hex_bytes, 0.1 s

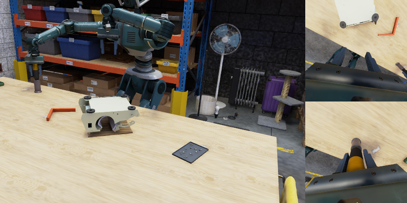R -747 454 1634, 0 100 0, -96 0 -26, 43. L -217 230 1347, 1 100 1, -99 1 11, 58. Base. Camera 579, 2 35 94, 100 -6 0

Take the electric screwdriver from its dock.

800800800800800800EF580080080080080080078C800800800
